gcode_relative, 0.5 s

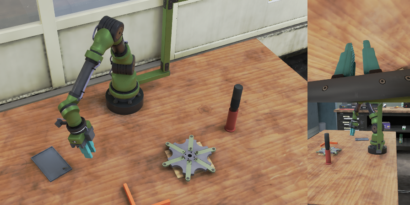R 285 -265 88, 15 21 -97, -73 69 3, 19. Camera 1294 -541 1290, -65 35 -68, 45 89 3

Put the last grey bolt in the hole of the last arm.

G91 G1 X-25.7 Y-64.8 Z-13.9 A-10.6 B5.5 C34.3 S14.1
